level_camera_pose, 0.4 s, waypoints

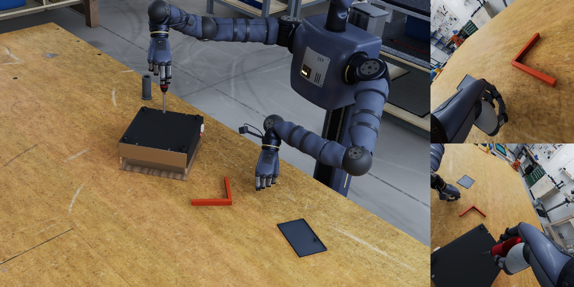R -117 832 1641, -2 100 9, 15 9 -98, 22, tips 15 29 124, 23 67 125, 6 66 124, -10 43 56, -22 42 51. L 225 1143 1475, 0 100 0, 20 0 98, 0, tips 18 -41 106, 19 -53 108, 6 -45 63, -10 -43 56, -22 -42 51. Base. Camera 1152, 4 55 84, 100 -6 0
R471708660498600509515509402022t500500500i500500500m500500500r500500500l500500500 L556786619500600500520500598000t500500500i500500500m500500500r500500500l500500500 B500500500

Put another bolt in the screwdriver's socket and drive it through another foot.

R471708660498600509515509402007t501518494i499491498m500493497 L560788614500600500511500599000t501491495i502509494
